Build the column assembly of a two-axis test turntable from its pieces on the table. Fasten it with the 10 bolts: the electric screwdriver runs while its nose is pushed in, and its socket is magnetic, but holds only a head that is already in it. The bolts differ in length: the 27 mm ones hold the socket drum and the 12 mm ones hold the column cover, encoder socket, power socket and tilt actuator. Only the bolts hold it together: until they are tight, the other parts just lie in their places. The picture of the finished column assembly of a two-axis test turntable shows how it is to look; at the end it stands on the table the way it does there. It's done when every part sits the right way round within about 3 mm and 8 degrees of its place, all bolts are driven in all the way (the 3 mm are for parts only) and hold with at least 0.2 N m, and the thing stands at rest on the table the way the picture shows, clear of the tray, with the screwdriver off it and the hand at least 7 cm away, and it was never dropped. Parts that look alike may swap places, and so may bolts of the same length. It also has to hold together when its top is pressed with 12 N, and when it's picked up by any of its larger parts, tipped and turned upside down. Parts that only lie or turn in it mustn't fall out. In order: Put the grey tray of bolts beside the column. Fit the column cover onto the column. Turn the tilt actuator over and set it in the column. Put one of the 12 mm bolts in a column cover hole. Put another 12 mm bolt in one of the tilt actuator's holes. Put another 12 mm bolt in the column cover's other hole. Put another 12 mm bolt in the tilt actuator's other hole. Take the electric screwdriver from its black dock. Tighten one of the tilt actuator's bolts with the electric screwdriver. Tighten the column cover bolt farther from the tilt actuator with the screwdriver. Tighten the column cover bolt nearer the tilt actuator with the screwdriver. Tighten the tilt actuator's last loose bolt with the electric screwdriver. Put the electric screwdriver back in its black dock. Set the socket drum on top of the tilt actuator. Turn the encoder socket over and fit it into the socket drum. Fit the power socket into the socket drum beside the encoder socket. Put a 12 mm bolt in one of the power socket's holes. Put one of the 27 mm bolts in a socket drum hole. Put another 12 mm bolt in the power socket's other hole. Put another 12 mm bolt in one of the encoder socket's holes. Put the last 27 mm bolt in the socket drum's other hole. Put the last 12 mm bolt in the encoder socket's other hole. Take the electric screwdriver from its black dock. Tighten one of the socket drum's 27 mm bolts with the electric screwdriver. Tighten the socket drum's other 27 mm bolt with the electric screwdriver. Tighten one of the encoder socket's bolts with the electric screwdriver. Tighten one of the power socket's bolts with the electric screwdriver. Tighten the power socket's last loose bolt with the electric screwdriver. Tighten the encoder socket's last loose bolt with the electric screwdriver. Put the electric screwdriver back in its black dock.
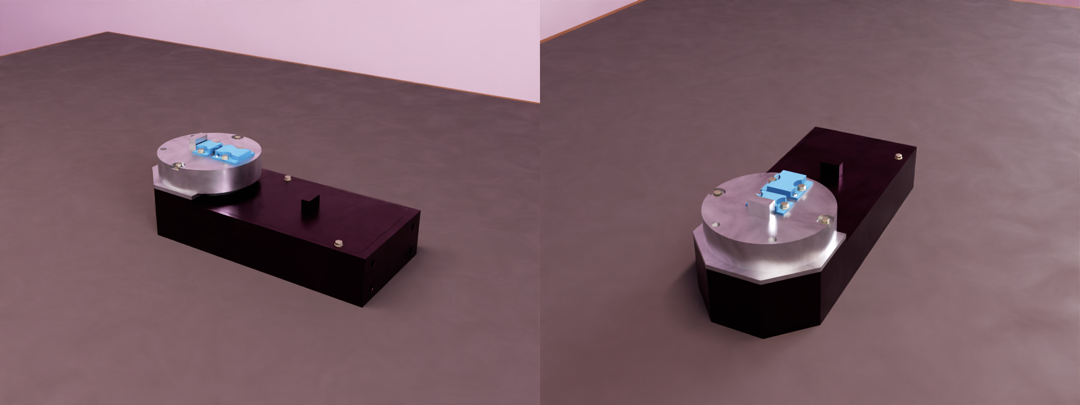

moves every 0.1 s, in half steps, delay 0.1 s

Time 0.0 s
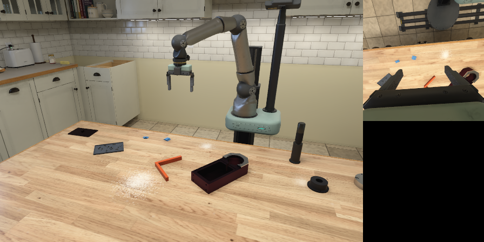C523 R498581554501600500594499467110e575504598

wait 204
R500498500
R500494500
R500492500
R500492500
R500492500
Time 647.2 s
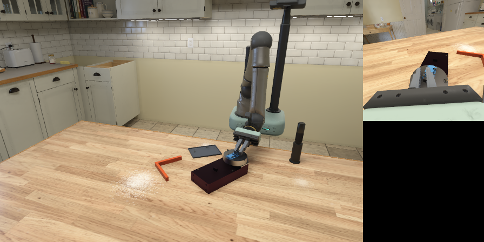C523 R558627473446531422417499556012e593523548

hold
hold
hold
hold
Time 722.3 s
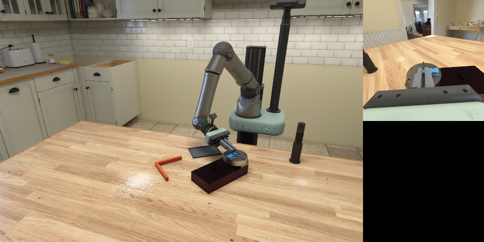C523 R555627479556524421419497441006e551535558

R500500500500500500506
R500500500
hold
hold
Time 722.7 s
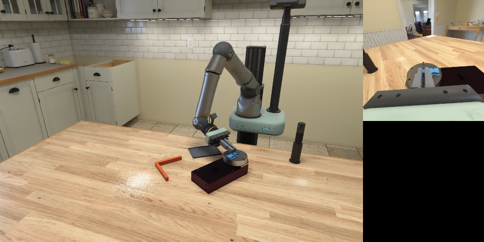C523 R555627479556524421419497441006e551535558

hold
hold
hold
hold
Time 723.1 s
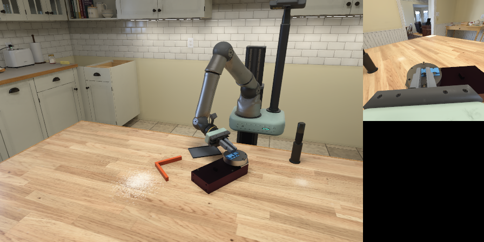C523 R555627479556524421419497441012e551535558

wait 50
R498498501
R499492503
R502484508503498501500
R507478514506496504540
R520468517511494508500
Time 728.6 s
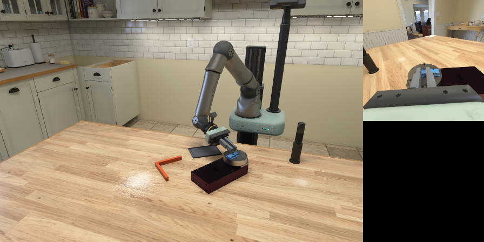C523 R555625480557525422420498441012e553531560

R537460519516490514500
R555456519523488519500
R568456519528484524500
R578456516531482529500
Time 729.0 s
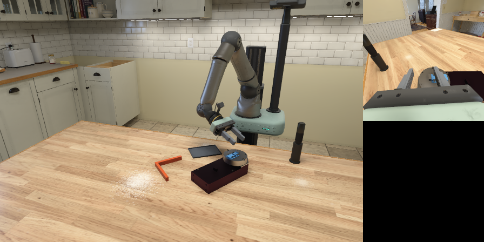C523 R565616484559543431425497434052e569517567

R583460514532482531500
R583462514530482532500
R581466513530480532500
R581468513528482533500
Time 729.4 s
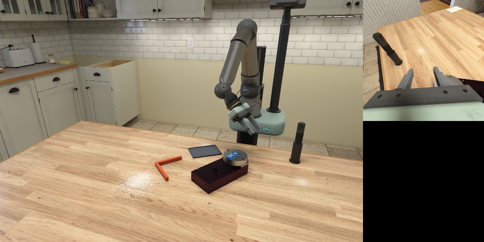C523 R584607488553570453436497423052e588507576

R578472512526482534500
R580474511524482533500
R578478507522482534500
R581478508521482537500
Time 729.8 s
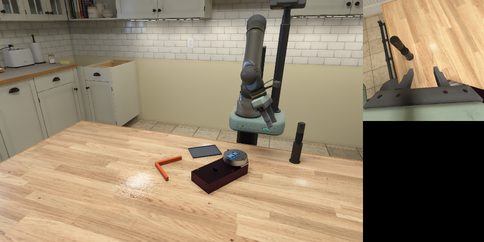C523 R604600490535591477450498414052e599504581

R585480508521482537500
R582488507518484536500
R576498508517486534500
R564504508514488527500
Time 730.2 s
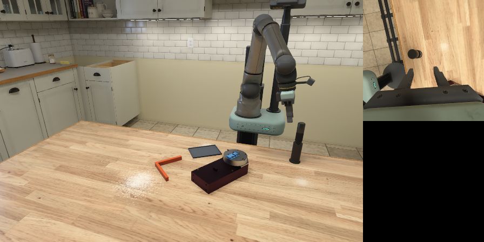C523 R623597492510599494462499408052e607505578

R549508504507490519500
R529510503505494511500
R514508502503498505500
hold
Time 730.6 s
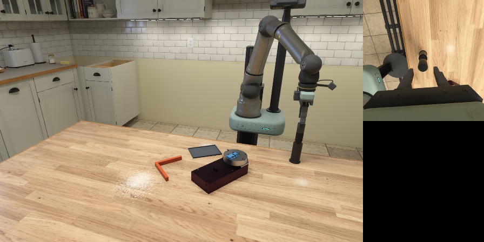C523 R630599493500600499466499406052e611507575

hold
hold
hold
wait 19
R500508500
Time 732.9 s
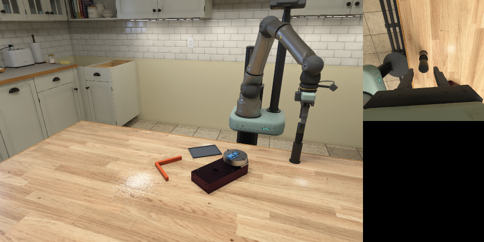C523 R630599493501600499466499406052e611507575

R500520500
R500536500
R502554499
R502564499
